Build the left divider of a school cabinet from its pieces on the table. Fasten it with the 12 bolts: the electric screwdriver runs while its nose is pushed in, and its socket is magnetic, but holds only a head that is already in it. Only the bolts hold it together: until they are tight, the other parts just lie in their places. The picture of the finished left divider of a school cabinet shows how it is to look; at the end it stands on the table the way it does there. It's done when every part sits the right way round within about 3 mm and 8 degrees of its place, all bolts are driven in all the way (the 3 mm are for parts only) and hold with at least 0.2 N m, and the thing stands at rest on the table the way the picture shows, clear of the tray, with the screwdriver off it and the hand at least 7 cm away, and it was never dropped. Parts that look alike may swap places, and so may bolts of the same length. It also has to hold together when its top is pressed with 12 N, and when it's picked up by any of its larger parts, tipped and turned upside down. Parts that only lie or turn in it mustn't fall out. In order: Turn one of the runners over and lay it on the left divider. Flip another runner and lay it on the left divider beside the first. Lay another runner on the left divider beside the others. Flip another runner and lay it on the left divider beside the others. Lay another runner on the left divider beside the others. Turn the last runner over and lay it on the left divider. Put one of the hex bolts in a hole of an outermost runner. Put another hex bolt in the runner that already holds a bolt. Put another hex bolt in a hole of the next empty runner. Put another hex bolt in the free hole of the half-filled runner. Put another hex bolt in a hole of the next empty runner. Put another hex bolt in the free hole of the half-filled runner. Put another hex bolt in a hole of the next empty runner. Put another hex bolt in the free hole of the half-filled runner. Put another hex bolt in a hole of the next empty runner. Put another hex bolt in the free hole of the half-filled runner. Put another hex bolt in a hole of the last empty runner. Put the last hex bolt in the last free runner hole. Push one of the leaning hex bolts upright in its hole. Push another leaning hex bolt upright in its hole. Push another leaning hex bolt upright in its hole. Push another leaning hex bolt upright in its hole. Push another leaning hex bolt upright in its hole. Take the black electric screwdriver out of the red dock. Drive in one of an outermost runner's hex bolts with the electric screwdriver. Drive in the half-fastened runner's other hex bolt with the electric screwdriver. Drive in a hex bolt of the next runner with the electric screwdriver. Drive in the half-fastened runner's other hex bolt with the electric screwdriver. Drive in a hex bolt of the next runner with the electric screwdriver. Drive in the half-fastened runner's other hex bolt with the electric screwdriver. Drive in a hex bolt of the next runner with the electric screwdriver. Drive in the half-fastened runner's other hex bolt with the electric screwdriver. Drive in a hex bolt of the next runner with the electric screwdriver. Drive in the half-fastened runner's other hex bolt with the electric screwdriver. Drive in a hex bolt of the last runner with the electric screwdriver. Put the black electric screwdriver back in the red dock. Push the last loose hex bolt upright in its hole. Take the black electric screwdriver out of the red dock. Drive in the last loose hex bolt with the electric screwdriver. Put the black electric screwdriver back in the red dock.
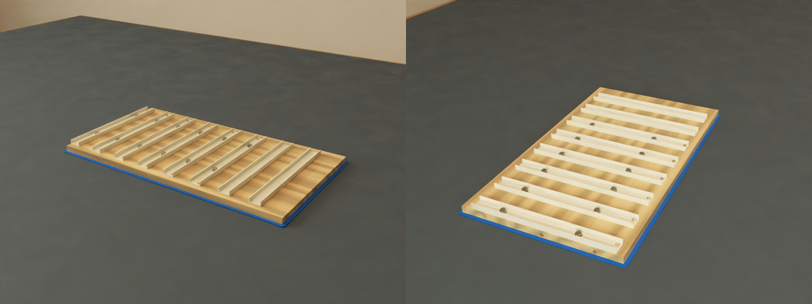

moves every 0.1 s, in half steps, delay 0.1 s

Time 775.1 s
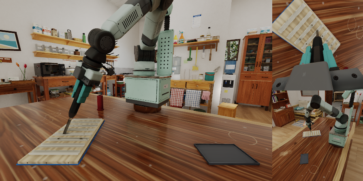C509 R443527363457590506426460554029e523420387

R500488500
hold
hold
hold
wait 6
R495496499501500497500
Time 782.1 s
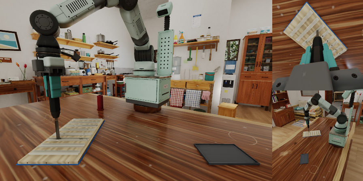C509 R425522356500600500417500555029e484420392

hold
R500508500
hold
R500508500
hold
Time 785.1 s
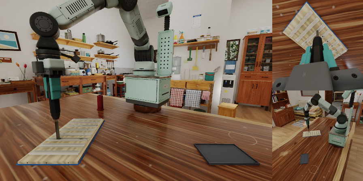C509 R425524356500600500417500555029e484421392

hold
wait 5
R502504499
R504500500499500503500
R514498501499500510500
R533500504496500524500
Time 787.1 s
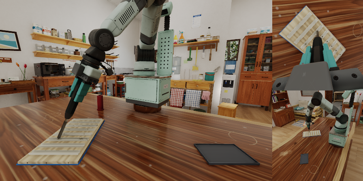C509 R442525359457590493424468556029e518414391

hold
R500498500
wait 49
R500496500
R499488503
R500476507500498500500
R499460522499494498500e500466531
R499446540500488496500
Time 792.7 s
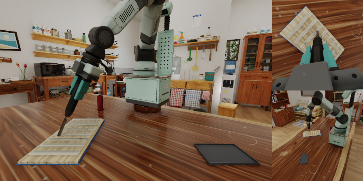C509 R442521360458590493423468555029e518411394

R499440561502480492500
R497440576504476491500
R493450588503472489500
R490458597504470488500
R494462599506468487500
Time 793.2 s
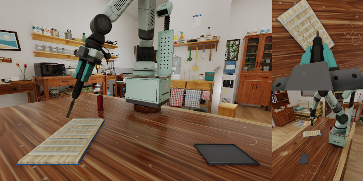C509 R441508377466593487412474540029e509394414

R497462600506468487500
R497462600507468489500
R495462604510468489500
R497464604510466489500
R499466608510466489500
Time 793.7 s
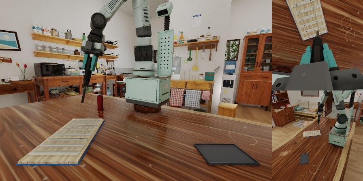C509 R440497407483598486402484506029e501382446

R499470610510466489500
R496474614513466490500
R496480610514466492500
R493486609514466492500
R493498597512468493500
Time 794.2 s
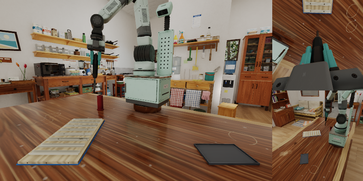C509 R440490434495599492403493476029e503380458

R494510583511474496500
R494518560510482497500
R494518536506488499500
R495516515
R496512505
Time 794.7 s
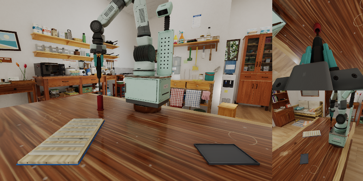C509 R438494454500600499411500455029e499381456

hold
R500500500
hold
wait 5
R499502498
R499508498
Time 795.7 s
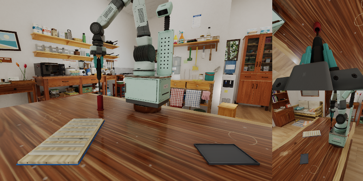C509 R438495454500600500410500455029e498381455

R499516498
R501524497
R500536496e470512462
R500546496
R502554499
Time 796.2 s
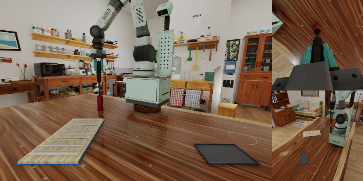C509 R438502453500600499410500455029e491384446

R504558502
R503562501
R503558501
R501548502
R501536502
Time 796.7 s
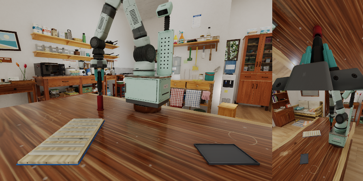C509 R438517453500600500410500455029e479389441

R500526500
R497514499
R497508499
R499504498
hold
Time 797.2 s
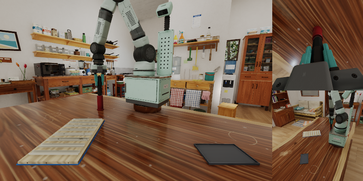C509 R438524453500600500410500456029e472392440

hold
hold
hold
hold
R499502498498500501527
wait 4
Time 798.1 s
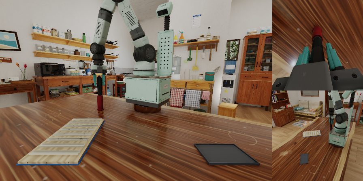C509 R438524453500600500410500455056e472392441

hold
R502496499
R502488499
R500474500
R500456500
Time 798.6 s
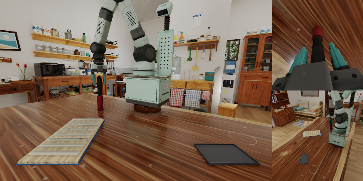C509 R438522453500600500410500455056e473392441

R500444500
R500438500
R500434500
R502436499
R502442499
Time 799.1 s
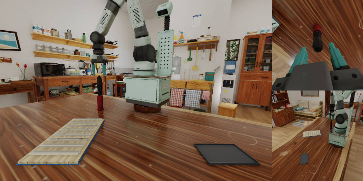C509 R438506453499600500410499456056e488385445

R502458499
R500474500
R501488502
hold
R500500500
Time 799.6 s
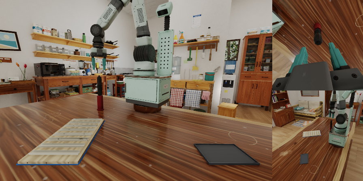C509 R439498453500600500410500456056e497382452

hold
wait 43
R500504493500498500500
R500508481e495504480
R501512462500494500500
R502518441500492500460
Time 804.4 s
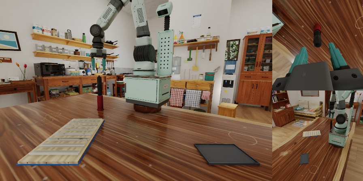C509 R439500449500600500412500453056e496382449

R505528422500490500460
R505538408500490500460
R504546402500488500469
R503550405500488500500
R506550405499488498500
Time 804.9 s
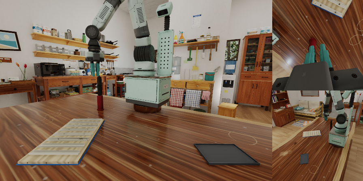C509 R440510425500600501417500445013e490388433

R509550406497488499500
R509552410498490501500
R508556409498490501500e486542429
R506558410500488500500
R505558411500488500500
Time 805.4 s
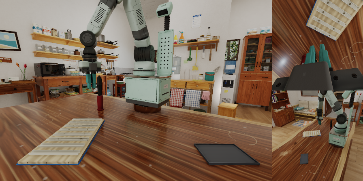C509 R442525400500600501423501436013e486399414

R504556414498490501500
R505558411498490501500
R504560409498490501500
R501564408498490501500
R502564415500490500500e500570442
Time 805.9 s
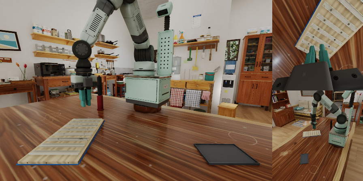C509 R443540378500600500429500430013e483411400

R505564420500490500500
R505564427498490501500
R502562438498492501500
R503552454498494501500
R503540470498496501500
